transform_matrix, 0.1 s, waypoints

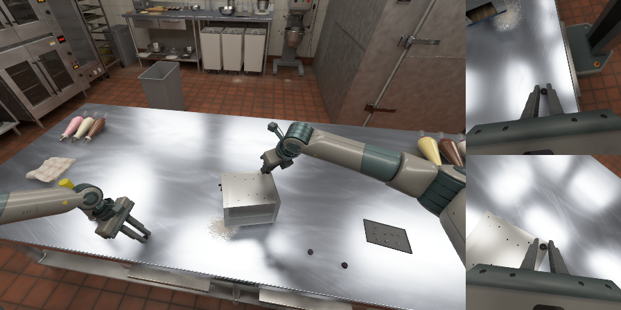R 684 -38 168, 35 23 -91, 57 -82 1, 25. L 411 389 18, 0 -42 -91, -100 0 0, 17. Camera 137 15 752, 71 11 -69, 15 -99 0
right matrix: 0.742 0.575 0.346 0.684 0.525 -0.818 0.234 -0.038 0.418 0.008 -0.908 0.168; gripper: 0.025
left matrix: -0.002 -1.000 -0.002 0.411 -0.905 0.002 -0.424 0.389 0.424 0.001 -0.905 0.018; gripper: 0.017

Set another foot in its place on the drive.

right matrix: 0.747 0.570 0.342 0.683 0.518 -0.822 0.237 -0.039 0.416 0.000 -0.909 0.176
left matrix: -0.005 -1.000 0.002 0.412 -0.906 0.003 -0.424 0.388 0.424 -0.004 -0.906 0.025; gripper: 0.010
